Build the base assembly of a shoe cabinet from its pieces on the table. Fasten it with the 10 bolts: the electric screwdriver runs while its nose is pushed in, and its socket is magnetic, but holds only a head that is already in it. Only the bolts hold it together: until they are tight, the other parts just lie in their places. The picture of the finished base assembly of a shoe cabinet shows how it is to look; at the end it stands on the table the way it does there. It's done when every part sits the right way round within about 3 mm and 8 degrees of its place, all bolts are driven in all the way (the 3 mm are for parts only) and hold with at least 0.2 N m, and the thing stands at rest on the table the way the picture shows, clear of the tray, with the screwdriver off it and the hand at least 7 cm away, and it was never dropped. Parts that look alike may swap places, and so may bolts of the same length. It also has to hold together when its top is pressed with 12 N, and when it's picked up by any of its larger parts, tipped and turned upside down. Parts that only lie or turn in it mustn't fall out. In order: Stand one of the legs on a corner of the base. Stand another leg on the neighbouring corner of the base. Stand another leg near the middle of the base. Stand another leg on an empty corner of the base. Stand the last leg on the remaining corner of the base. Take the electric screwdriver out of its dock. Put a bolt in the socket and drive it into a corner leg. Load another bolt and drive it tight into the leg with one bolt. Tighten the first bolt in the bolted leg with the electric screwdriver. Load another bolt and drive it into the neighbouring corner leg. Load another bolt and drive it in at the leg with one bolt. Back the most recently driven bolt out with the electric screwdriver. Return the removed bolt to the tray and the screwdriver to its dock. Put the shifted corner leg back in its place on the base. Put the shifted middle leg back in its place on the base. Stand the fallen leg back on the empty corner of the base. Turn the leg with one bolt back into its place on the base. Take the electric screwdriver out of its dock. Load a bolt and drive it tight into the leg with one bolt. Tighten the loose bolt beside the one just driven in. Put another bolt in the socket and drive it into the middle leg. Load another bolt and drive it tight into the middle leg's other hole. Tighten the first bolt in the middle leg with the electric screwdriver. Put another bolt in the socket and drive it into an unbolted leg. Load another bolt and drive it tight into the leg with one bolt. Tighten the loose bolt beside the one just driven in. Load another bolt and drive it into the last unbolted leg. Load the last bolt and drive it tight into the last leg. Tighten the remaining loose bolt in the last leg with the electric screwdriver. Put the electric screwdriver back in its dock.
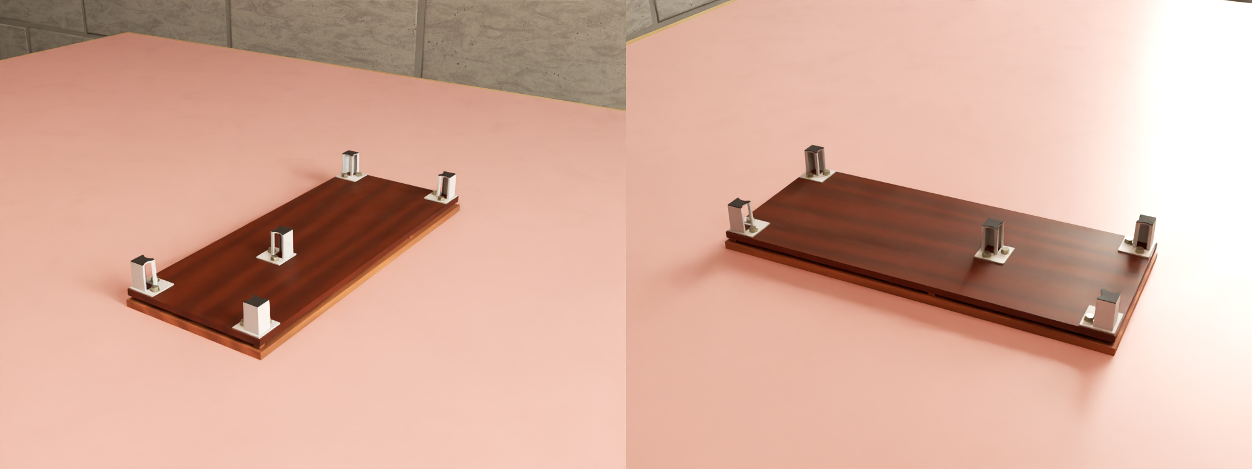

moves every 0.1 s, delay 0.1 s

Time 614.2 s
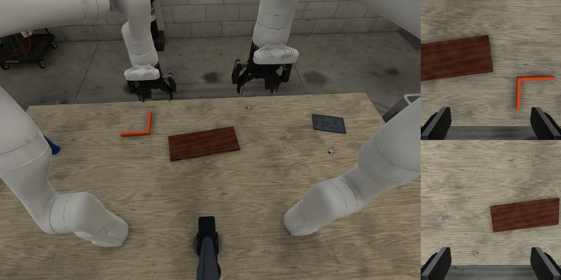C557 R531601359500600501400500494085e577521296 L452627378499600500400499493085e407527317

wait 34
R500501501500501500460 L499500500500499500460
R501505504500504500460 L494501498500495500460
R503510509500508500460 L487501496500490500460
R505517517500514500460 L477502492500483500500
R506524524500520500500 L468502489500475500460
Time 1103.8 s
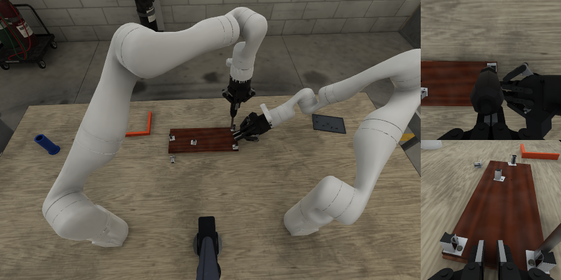C557 R528689382416550481477499597013e639591368 L524651393502600499600499506000e463559346

hold
hold
hold
hold
hold
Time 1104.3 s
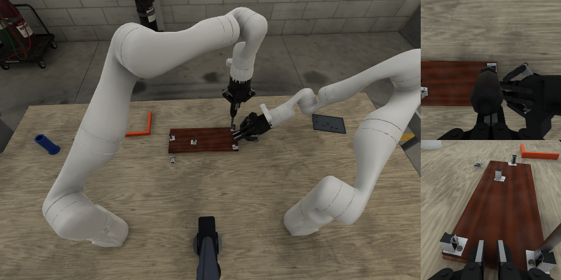C557 R528689382416550481477499597013e639591368 L524651393501600499600499506000e463559346

hold
hold
hold
hold
hold
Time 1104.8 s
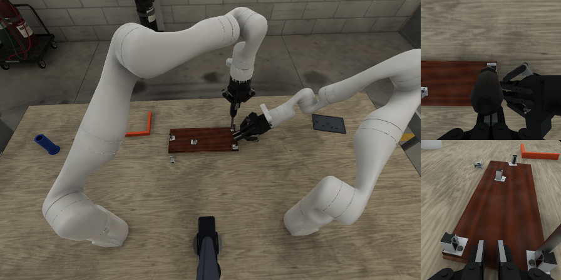C557 R528689382416550481477499597013e639591368 L524651393502600499600499506000e463559346

hold
hold
hold
hold
hold
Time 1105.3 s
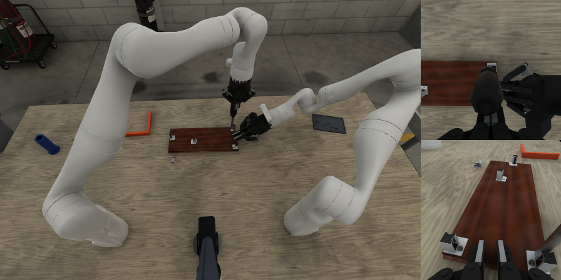C557 R528689382416550481477499597013e639591368 L524651393502600499600499506000e463559346

hold
hold
hold
hold
hold
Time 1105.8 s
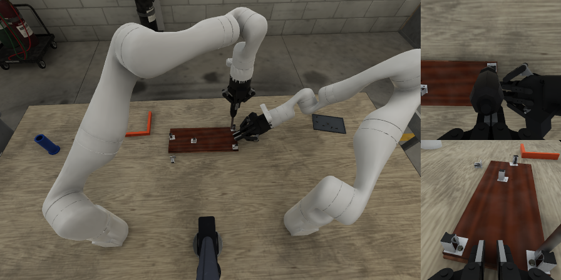C557 R528689382416550481477499597013e639591368 L524651393501600499600499506000e463559346

hold
hold
hold
hold
hold
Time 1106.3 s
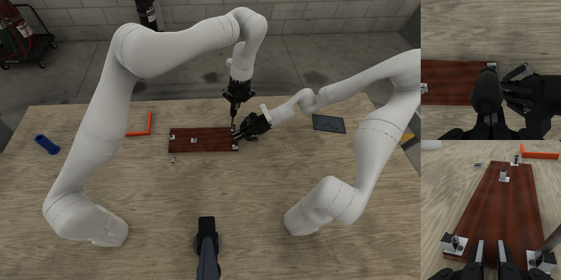C557 R528689382416550481477499597013e639591368 L524651393502600499600499506000e463559346

hold
hold
hold
hold
hold
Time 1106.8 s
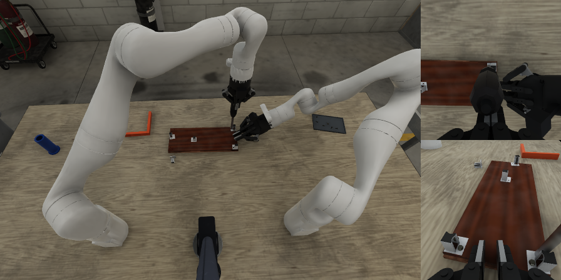C557 R528689382416550481477499597013e639591368 L524651393502600499600499506000e463559346

hold
hold
hold
hold
hold
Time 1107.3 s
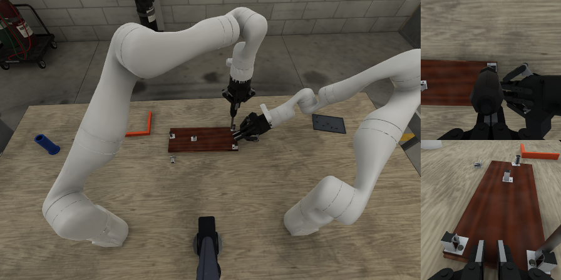C557 R528689382416550481477499597013e639591368 L524651393501600499600499506000e463559346

hold
hold
hold
hold
hold
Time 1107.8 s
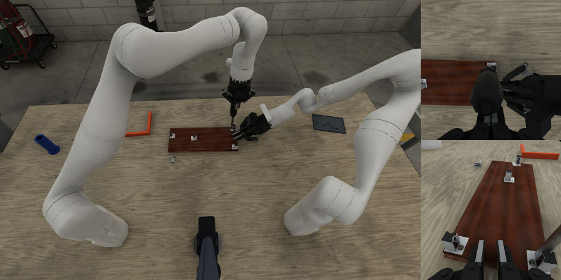C557 R528689382416550481477499597013e639591368 L524651393502600499600499506000e463559346

hold
hold
hold
hold
hold
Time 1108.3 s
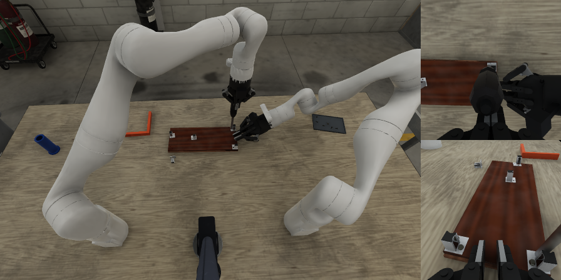C557 R528689382416550481477499597013e639591368 L524651393501600499600499506000e463559346

hold
hold
hold
hold
hold
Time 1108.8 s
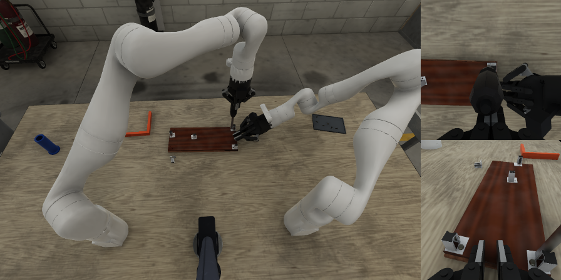C557 R528689382416550481477499597013e639591368 L524651393501600499600499506000e463559346

hold
hold
hold
hold
hold
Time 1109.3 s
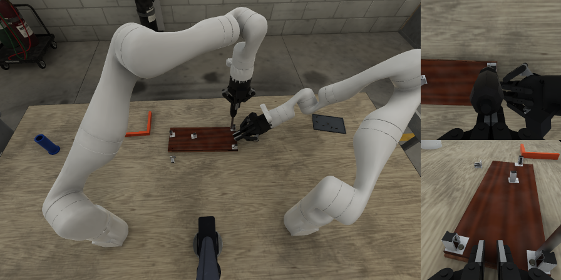C557 R528689382416550481477499597013e639591368 L524651393501600499600499506000e463559346

hold
hold
hold
L500500500500500500540
L500500500500500500540
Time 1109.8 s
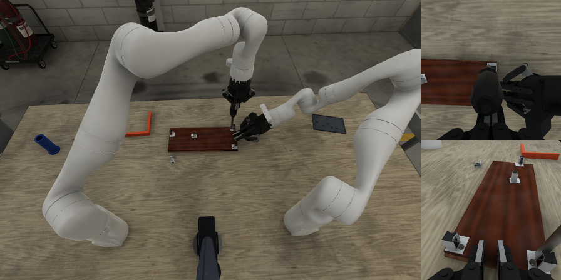C557 R528689382416550481477499597013e639591368 L524651393501600499600499506000e463559346

L500500499500500500540
L500500498500500500540
L500500499500500500540
L500500500500500500540
L500501500500500500524
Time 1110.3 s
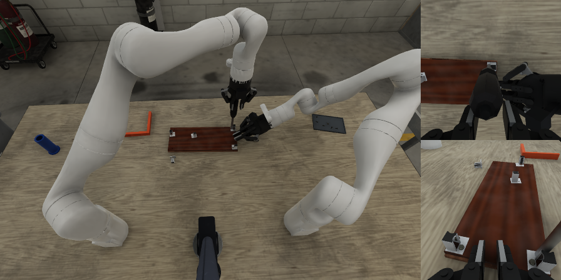C557 R528689382416550481477499597013e639591368 L524651392502600499600499506047e462558345

hold
hold
hold
hold
hold
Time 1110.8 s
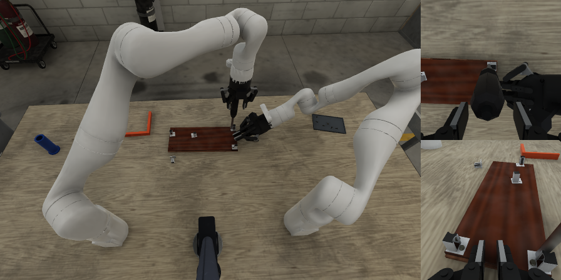C557 R528689382416550481477499597013e639591368 L524651392502600499600499506052e462558345

hold
hold
hold
hold
hold
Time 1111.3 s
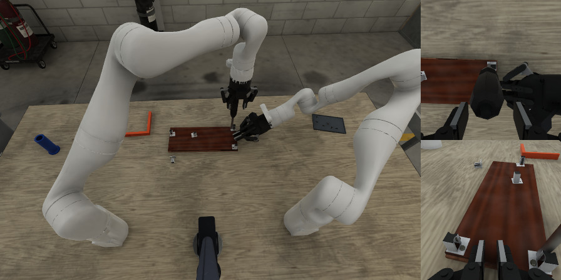C557 R528689382416550481477499597013e639591368 L524651392502600499600499506052e462558345

hold
hold
hold
hold
hold
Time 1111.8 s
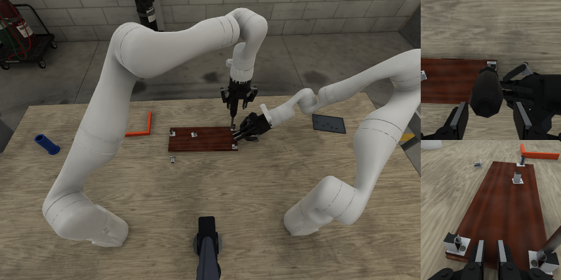C557 R528689382416550481477499597013e639591368 L524651392502600499600499506052e462558345

hold
hold
hold
hold
hold
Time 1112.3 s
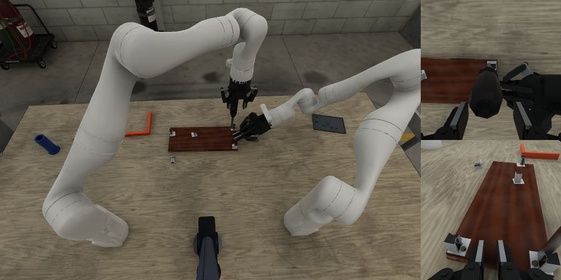C557 R528689382416550481477499597013e639591368 L524651392502600499600499506052e462558345

hold
hold
hold
hold
hold
